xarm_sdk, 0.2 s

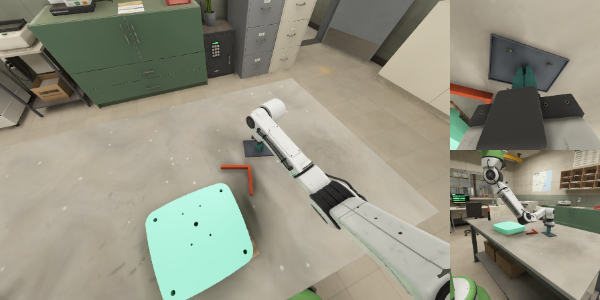R 853 -131 779, 1 0 -100, 21 -98 0, 6. Base. Head -20 56. Camera 509 171 1384, 52 -19 -83, -34 -94 0
arm.set_servo_cartesian([852.6, -131.2, 779.1, -179.9, -0.3, 12.1])
arm.set_gripper_position(55)
base.move(0.0, 0.0, 0.0)
head.move(-19.9, 56.1)

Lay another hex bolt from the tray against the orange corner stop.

arm.set_servo_cartesian([843.1, -125.7, 803.7, -179.9, -0.3, 17.1])
arm.set_gripper_position(0)
base.move(0.2, -0.1, 0.0)
